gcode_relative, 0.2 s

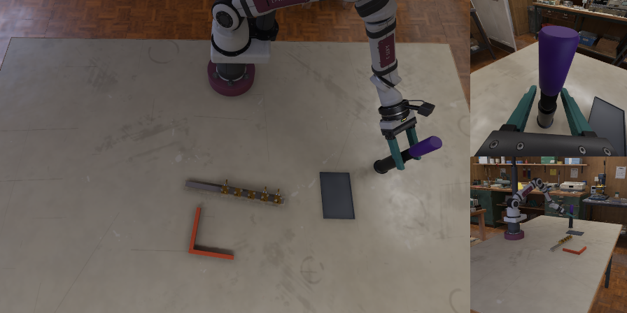R 355 507 118, 75 43 -50, 50 -87 0, 50. Camera 559 9 781, -30 1 -95, -1 100 1

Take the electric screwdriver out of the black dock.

G91 G1 X0.0 Y-0.1 Z-0.4 A0.0 B0.0 C0.0 S10.0
